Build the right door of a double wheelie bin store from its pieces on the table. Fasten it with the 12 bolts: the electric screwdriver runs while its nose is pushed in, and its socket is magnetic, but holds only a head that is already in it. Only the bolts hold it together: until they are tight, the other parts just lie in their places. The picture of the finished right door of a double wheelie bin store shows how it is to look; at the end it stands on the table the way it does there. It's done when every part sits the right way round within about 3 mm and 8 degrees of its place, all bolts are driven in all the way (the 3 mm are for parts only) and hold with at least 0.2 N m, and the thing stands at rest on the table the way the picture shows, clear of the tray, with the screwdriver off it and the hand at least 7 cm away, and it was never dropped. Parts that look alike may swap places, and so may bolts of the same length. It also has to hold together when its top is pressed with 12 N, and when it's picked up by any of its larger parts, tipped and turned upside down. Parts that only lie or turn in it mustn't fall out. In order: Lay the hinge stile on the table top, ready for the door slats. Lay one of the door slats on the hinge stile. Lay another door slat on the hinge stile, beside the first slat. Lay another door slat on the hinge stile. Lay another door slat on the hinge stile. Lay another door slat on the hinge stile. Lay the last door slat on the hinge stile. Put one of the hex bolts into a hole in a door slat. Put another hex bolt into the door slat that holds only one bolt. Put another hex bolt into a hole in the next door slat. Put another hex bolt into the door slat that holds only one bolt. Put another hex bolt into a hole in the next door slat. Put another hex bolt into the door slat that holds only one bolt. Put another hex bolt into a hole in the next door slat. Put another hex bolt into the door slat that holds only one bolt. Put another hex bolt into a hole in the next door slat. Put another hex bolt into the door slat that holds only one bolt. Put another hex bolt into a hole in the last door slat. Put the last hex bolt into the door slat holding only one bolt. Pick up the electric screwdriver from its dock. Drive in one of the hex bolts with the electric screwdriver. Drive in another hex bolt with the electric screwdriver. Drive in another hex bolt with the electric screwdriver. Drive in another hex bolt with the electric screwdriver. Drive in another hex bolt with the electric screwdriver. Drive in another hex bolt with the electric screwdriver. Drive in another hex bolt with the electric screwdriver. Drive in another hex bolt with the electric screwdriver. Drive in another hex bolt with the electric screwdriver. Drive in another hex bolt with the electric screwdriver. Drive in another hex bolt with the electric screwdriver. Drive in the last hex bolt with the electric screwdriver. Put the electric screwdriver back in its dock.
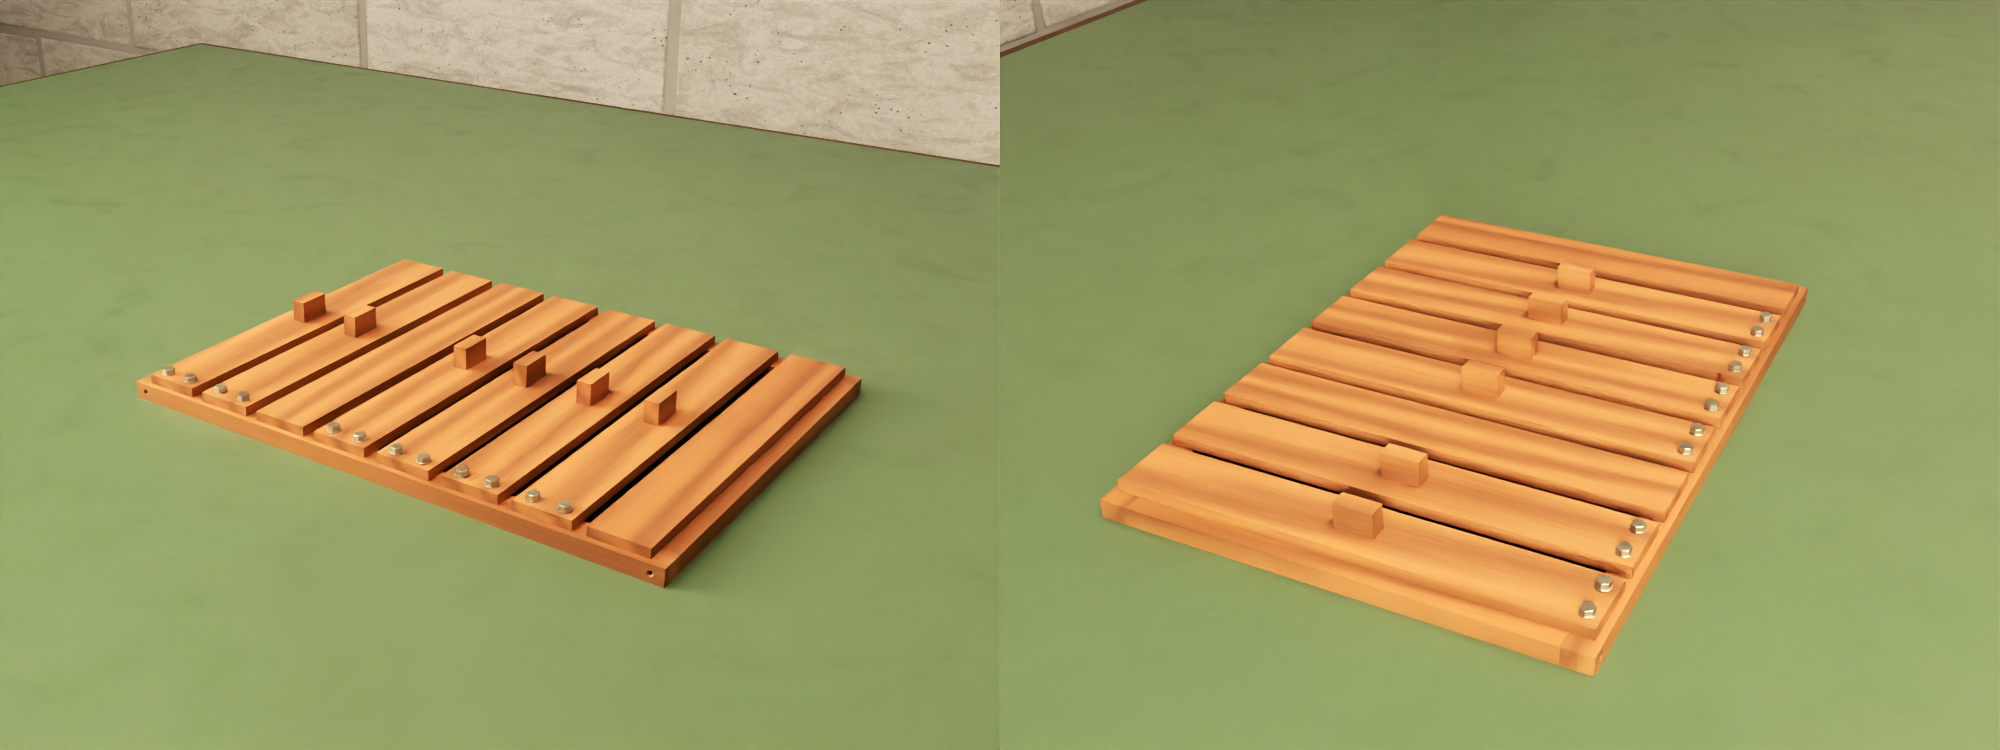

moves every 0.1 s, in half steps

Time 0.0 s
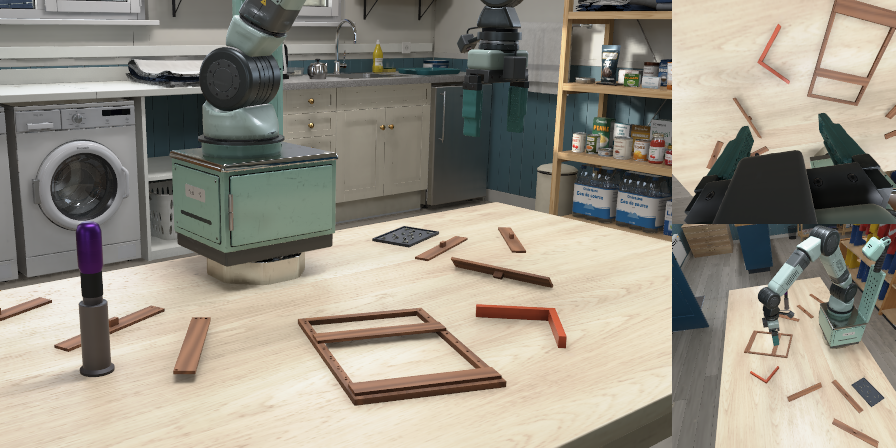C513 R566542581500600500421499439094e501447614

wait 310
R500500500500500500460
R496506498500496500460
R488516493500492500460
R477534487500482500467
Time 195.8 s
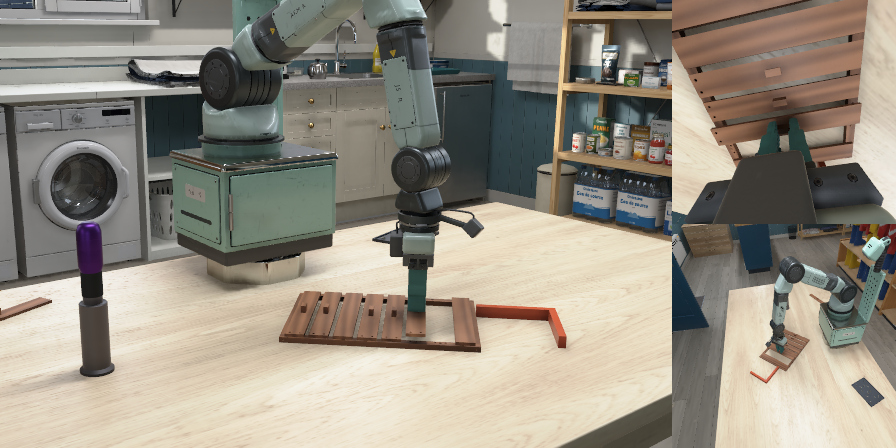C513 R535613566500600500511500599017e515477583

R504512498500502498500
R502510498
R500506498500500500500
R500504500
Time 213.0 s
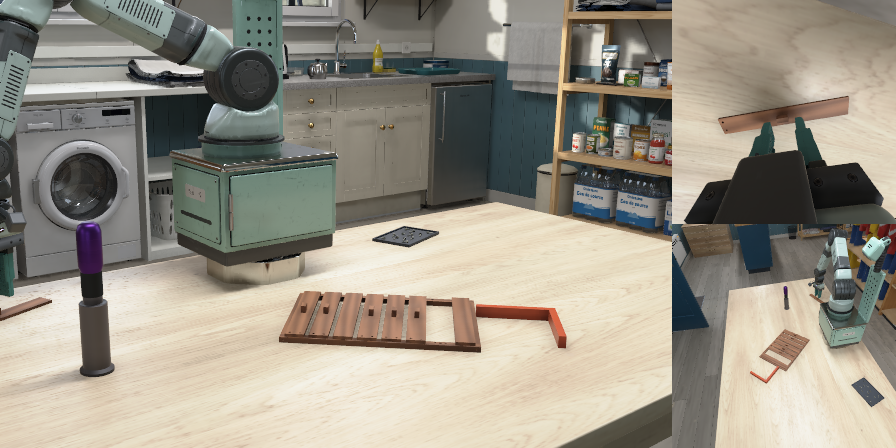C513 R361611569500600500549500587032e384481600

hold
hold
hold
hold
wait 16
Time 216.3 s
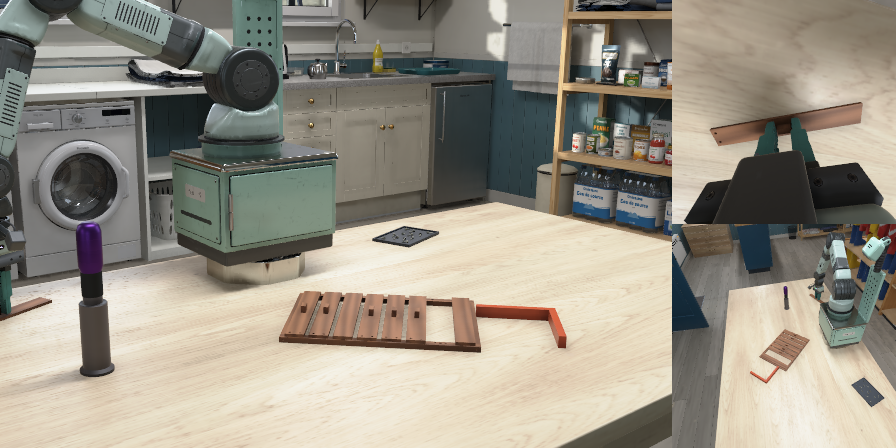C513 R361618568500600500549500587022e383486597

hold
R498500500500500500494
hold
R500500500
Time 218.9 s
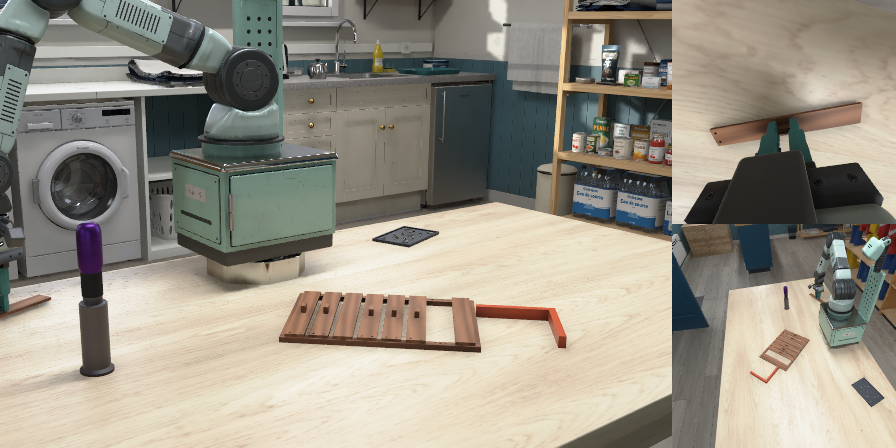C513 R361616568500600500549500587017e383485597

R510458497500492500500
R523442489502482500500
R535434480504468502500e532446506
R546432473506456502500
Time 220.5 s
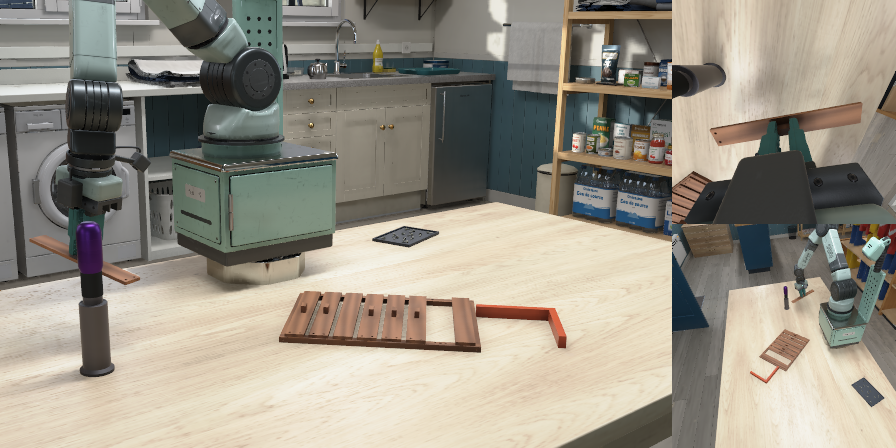C513 R407587550485598508414483548017e411460589

R557500487510440501500e519502481
R559500487510440501500
R561500487510438501500
R559500491510438501500e519502481
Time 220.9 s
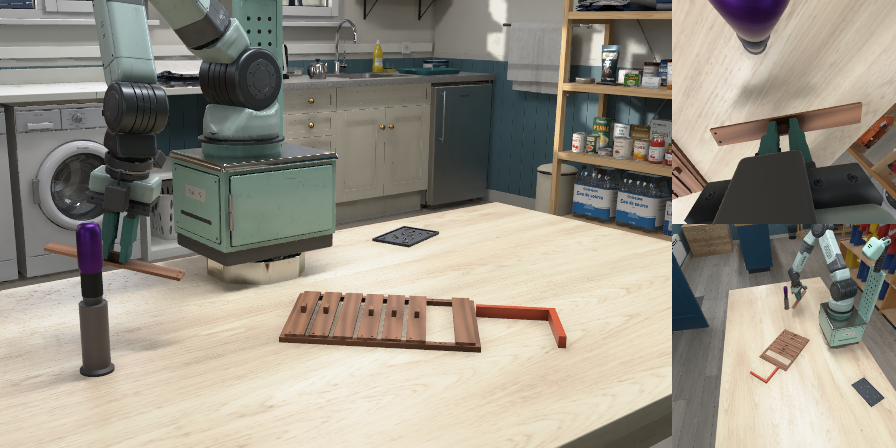C513 R420587548480598507402480501017e416461585

R556498493510440501500
R554498493510440501500
R554500493510440499500
R556500493512440499500e513510481
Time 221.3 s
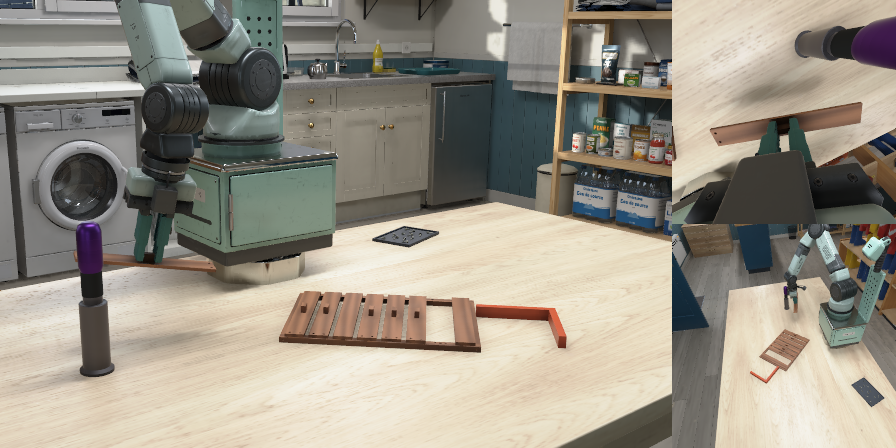C513 R432587546477597505412482456017e420461581

R558500495512438501500
R554500497510440501500
R554500497510440499500e515508483
R552500497512438501500
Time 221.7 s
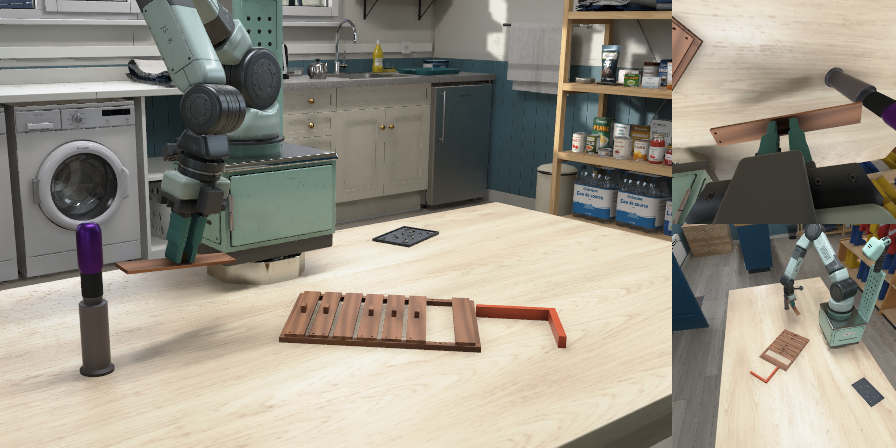C513 R444586546475597502442487420017e424463577

R552502495512438501500
R554502495510440499500e515512479
R556502497510440499500
R554500501512440501500
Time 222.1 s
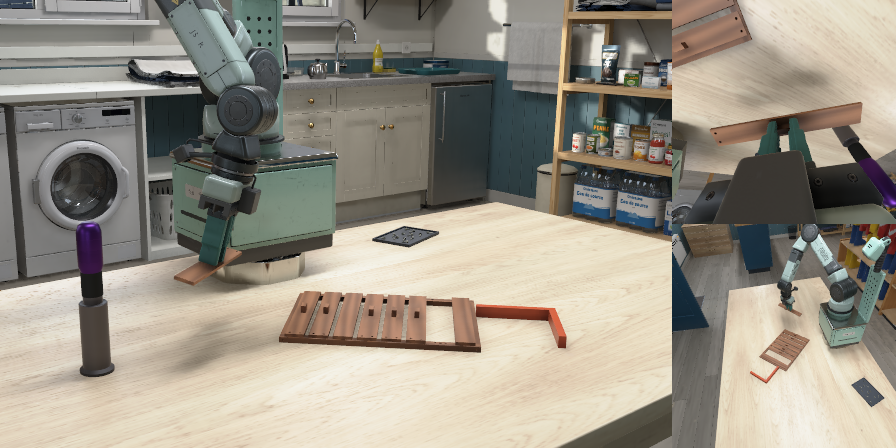C513 R456587545475597498485494401017e428465572

R558500501512438501500e519512481
R558500499510440499500
R556500499510440499500
R554500501512440499500e517514481
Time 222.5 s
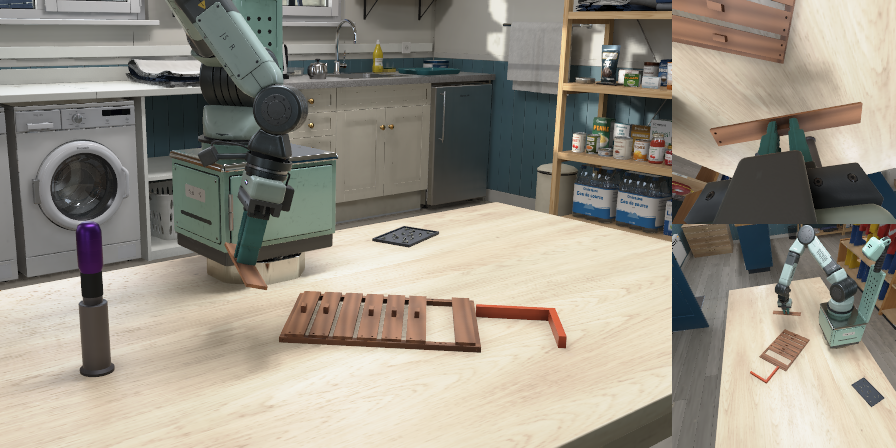C513 R469587545476597495532503405017e433468568

R554500501512440499500
R554502501510438499500
R556500503510438501500e519516481
R558500505510438501500
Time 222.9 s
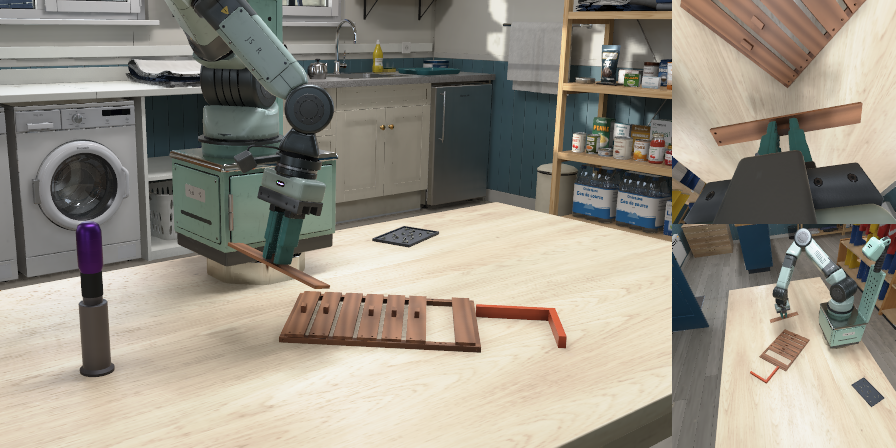C513 R481587546479598493571510430017e437471564

R560502503510440499500
R560502503510440499500
R562500505510438499500e521522481
R562500507508440498500
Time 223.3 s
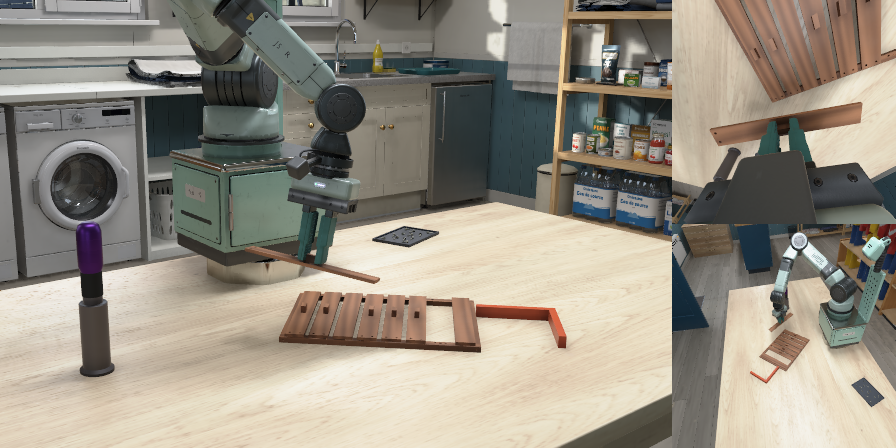C513 R494587547483598491595513471017e442475560

R564500510508440496500
R564500510508440496500
R567500512508438498500e527526481
R565500514508438498500
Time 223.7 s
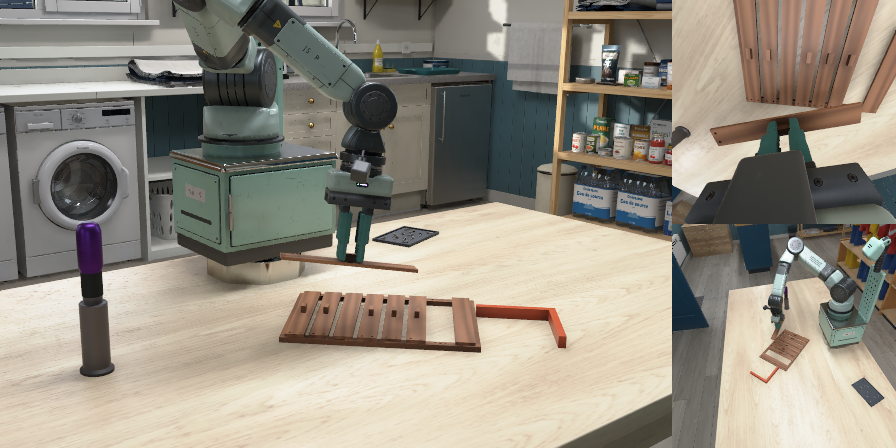C513 R509587549489599491598513518017e449480556

R563502514508438498500
R563504516508438496500
R567504520508438496500e533532484
R565512522506440496500
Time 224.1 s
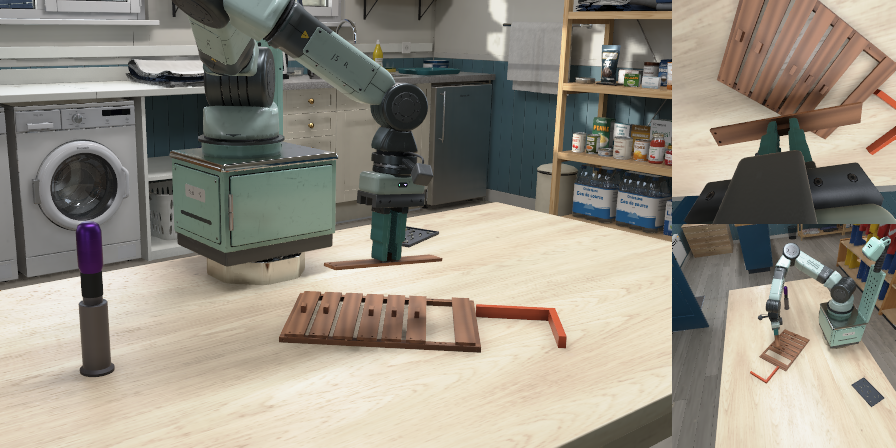C513 R523588553494600493579509561017e456486553

R563522526506438496500
R559536527506438496500
R560550529506440496500e547558483
R560560529504442496500
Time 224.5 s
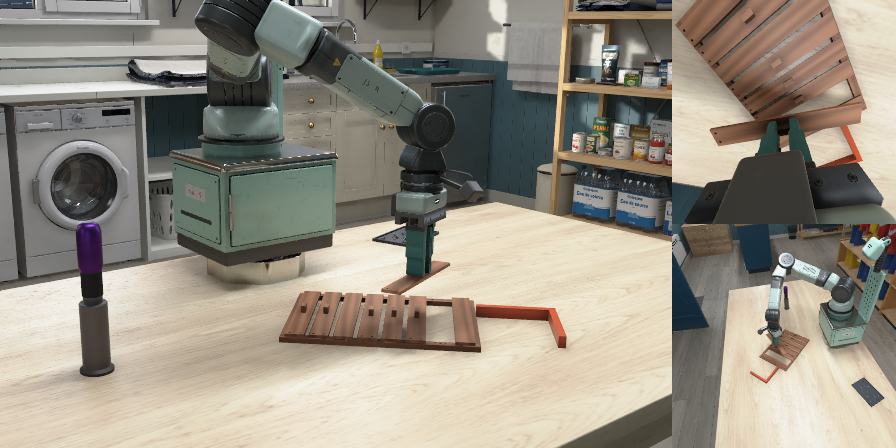C513 R536597559499600496543504590017e466496549

R556564529504444496500
R545562527504454496500e540560492
R531554520504468496500
R519540513502482496500
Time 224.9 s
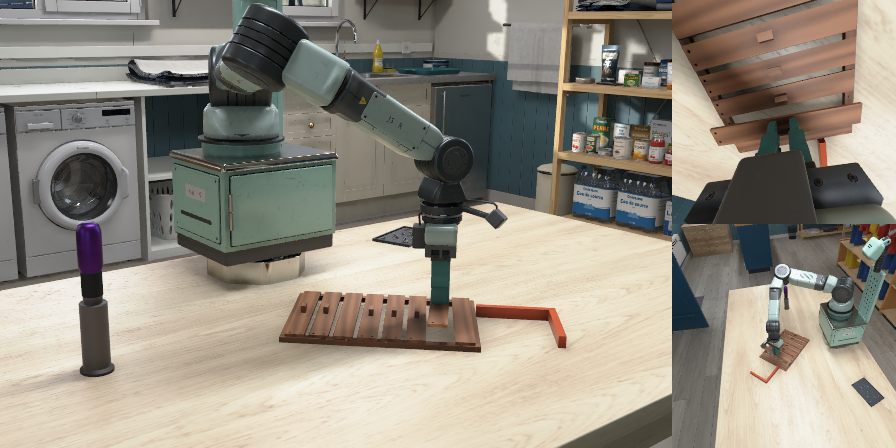C513 R545610565502600500514500599017e476508547

R508524506
R502510500
R500502500500500500500
hold
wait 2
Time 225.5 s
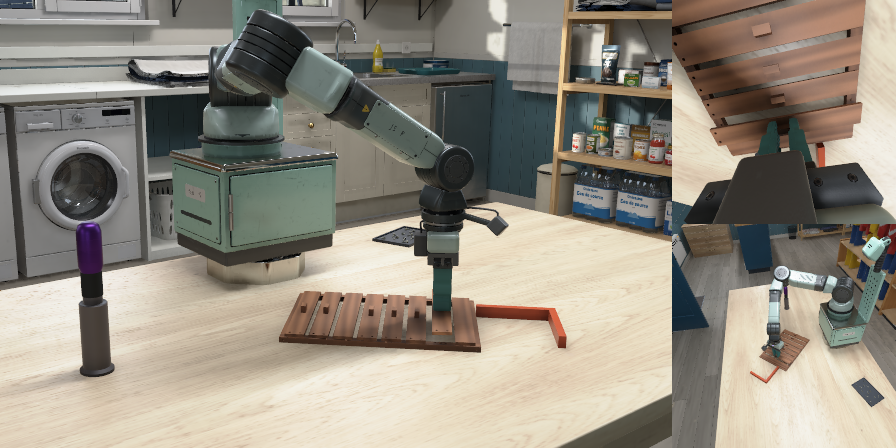C513 R546612565503600499512500599017e477511547

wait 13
R500502498
R500506498500500502500
R498510500502500502500
R498512502
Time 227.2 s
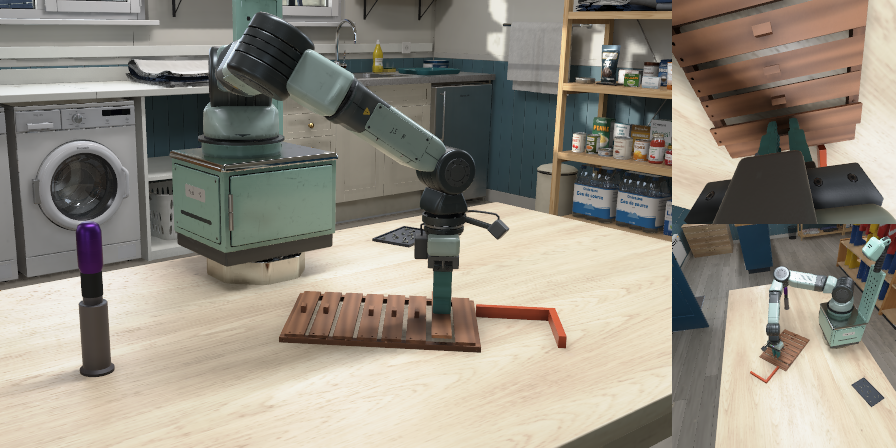C513 R545613565502600500512500599017e477512547

R498512500502500500500
R500510500502500500500
R500508500
hold
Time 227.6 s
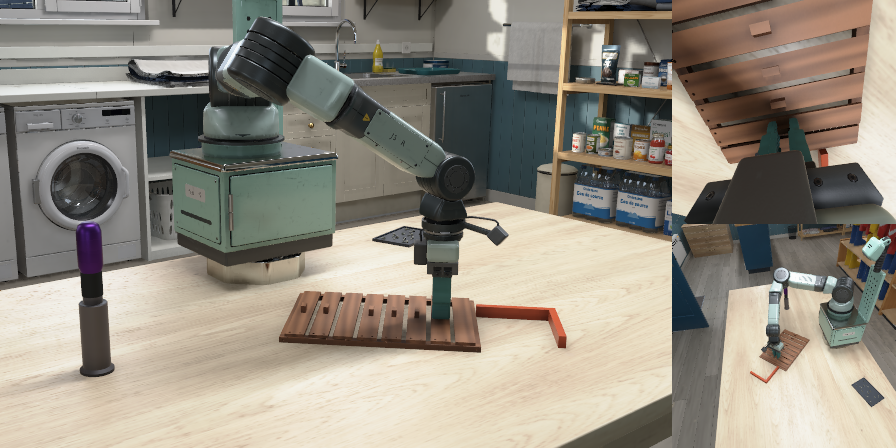C513 R545615565501600501512499599017e478513547

R498504498
R500504498
R500504498
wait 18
R500500498
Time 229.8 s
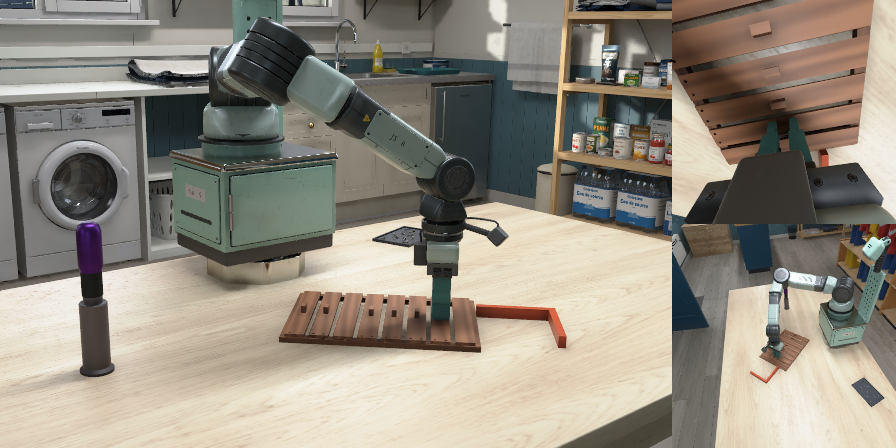C513 R545616565501600501512499599017e478513547

R500500500500500500515
R500500500500500500511
hold
hold
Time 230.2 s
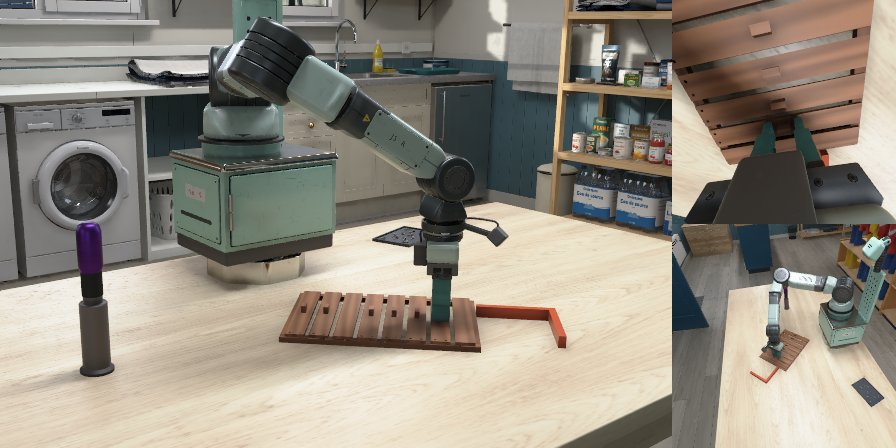C513 R545616565501600501512499599028e478513547

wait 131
R500498500
R500492498
R502484500
R504474506500502502500e500490502
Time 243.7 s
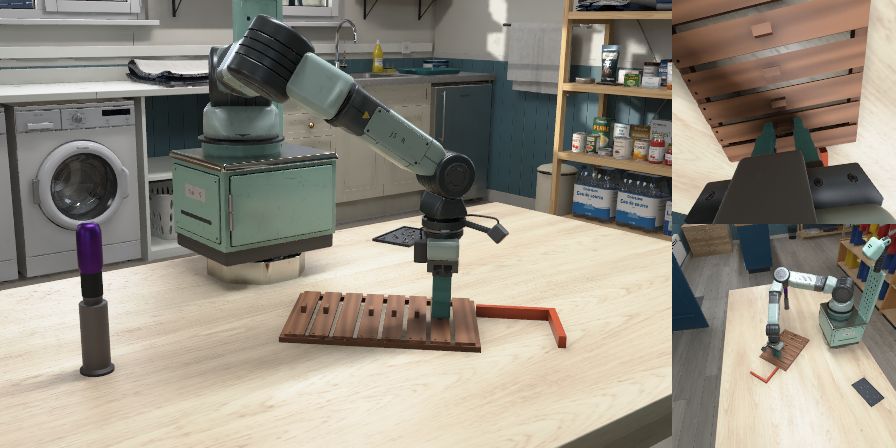C513 R545614565501600501512499599028e477512547

R511470517500504504494
R522476539502508506500
R533484562503512510500
R536492578503516514500
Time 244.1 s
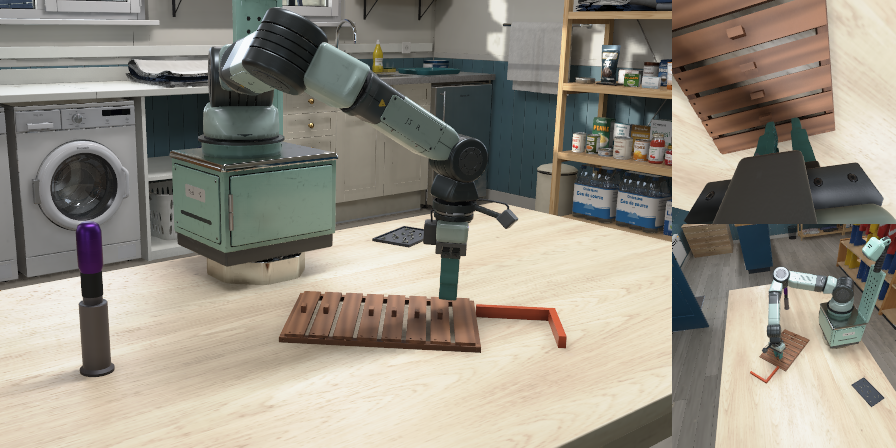C513 R550608573497600502518498598022e485510550

R537496590503518514494e579510528
R535500596503518514500
R530502600503518514495
R522500599505518514500e568516536
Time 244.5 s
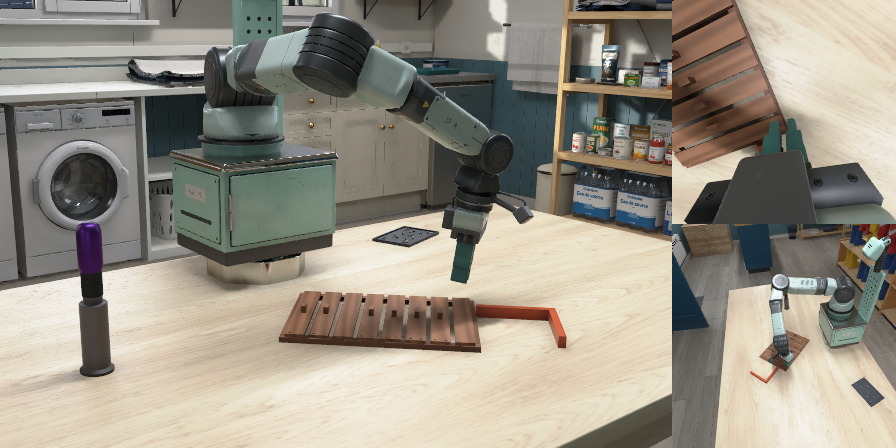C513 R557608594486599506532499595011e502511557

R518498601505518514500
R516498601505518514500
R513498597507518514500
R508498601509518515500e548524535
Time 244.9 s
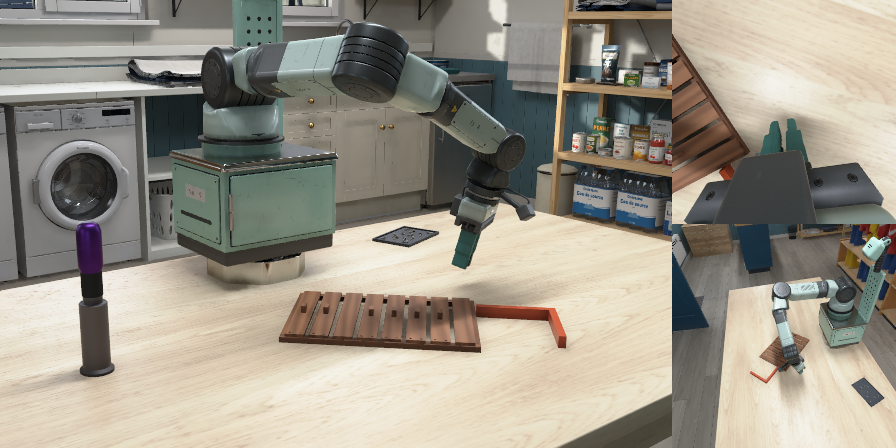C513 R561608616476596513545499589011e515515566

R500498600507520512500
R492498606507520512500
R486498605509518513500e534520534
R482498605511518513500
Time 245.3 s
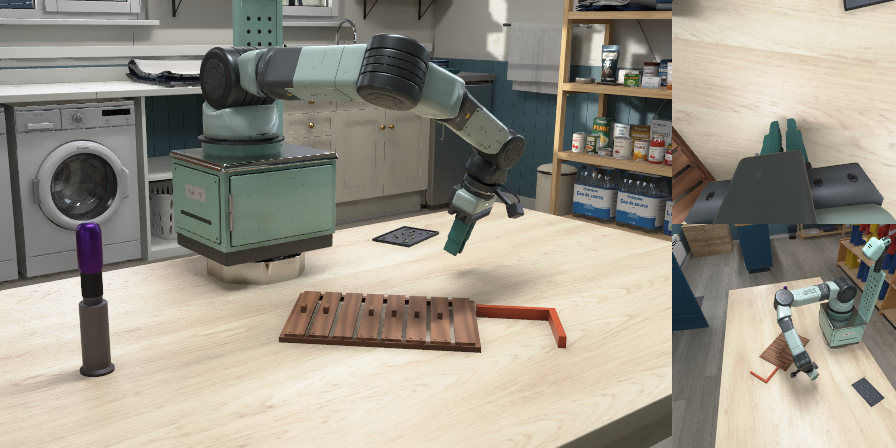C513 R559607638470593522557499582011e524519574

R480498603511520513500
R478498601511520513500e526524530
R474498599511520513500
R468500598511520513500
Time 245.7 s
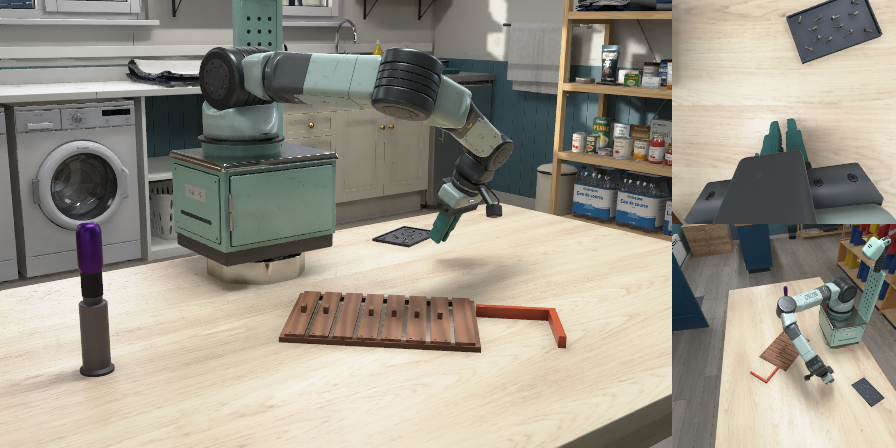C513 R554607661465587535569499572011e530524581

R465500596511518511500e517526523
R457500596513520511500
R453498592513520511500
R449498589513520511500
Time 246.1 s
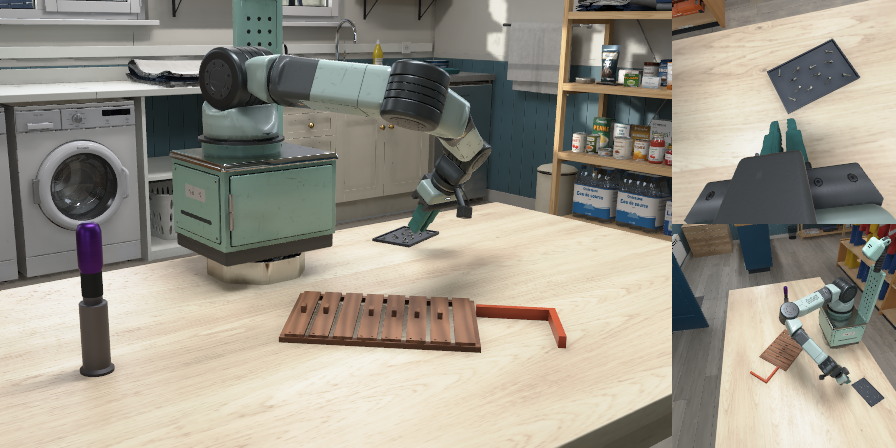C513 R545607682464580547579499561011e534529586

R447500583514520509500e511522519
R444510575514520507500
R446516563514516507500
R459516546510512505500
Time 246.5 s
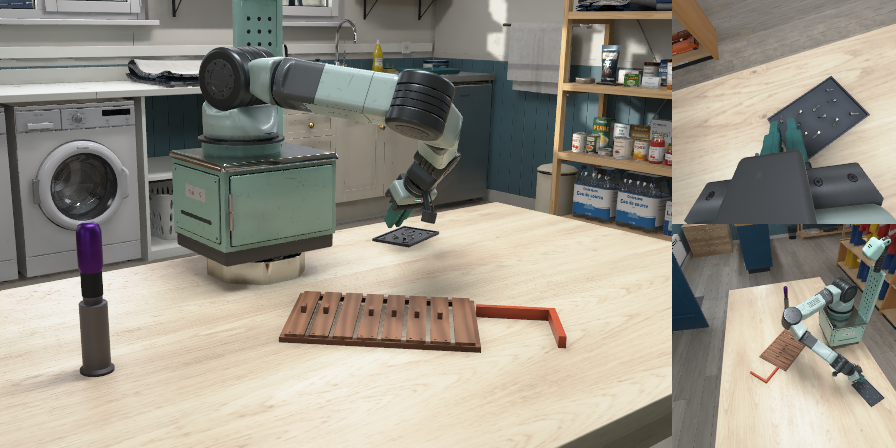C513 R533609698466573560587499550011e537533591

R474512527506508502500
R487506511
hold
hold
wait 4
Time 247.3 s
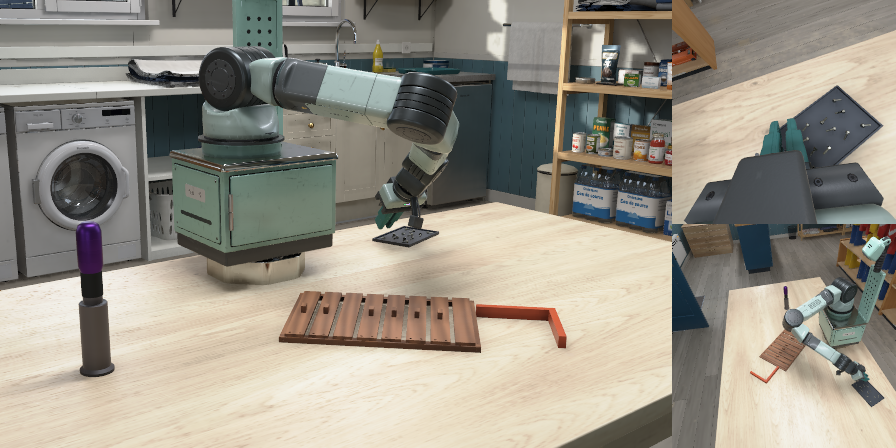C513 R529610702468571563589499547011e537534593

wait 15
R500502500
R500508500500498500500
R498516502500496500500
R498522502498496502500
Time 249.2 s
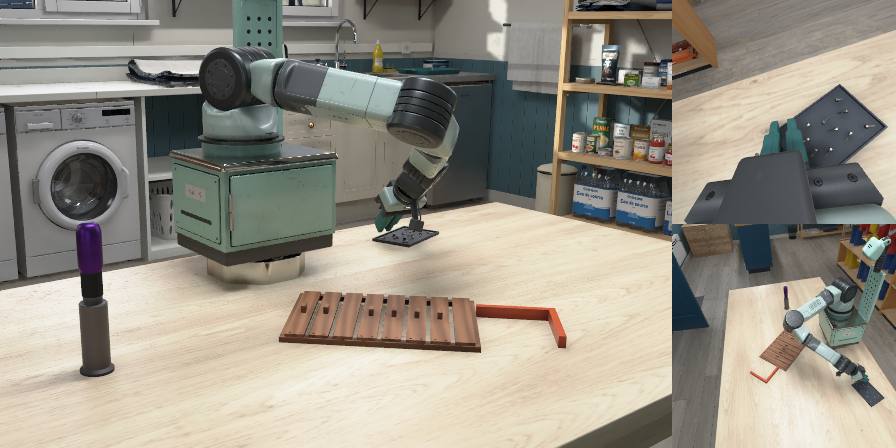C513 R529613702466571562588499548011e537536593

R500522502498496502500
R500518502
R502512500
R502508498
